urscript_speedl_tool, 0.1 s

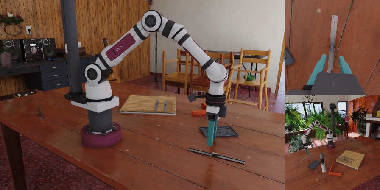R 248 392 759, 0 100 1, -48 0 -88, 34. Camera 457, 0 28 96, 100 1 0

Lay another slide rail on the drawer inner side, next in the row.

speedl(in_tool([0.000, 0.000, 0.000, 0.00, 0.00, 0.00]), a=5)
rq_move(145)
